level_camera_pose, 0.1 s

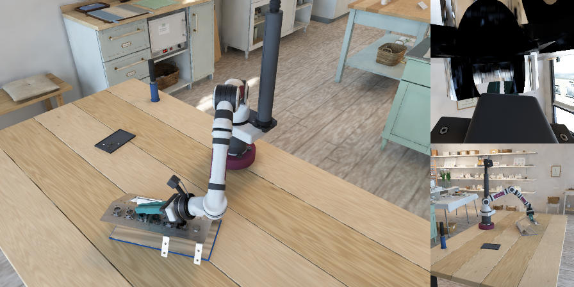R -214 724 678, -87 38 32, -40 -16 -90, 6. Camera 850, 0 59 81, 100 0 0
R447681419413538532460484410006

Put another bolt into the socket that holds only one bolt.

R446681420413538532460484410010
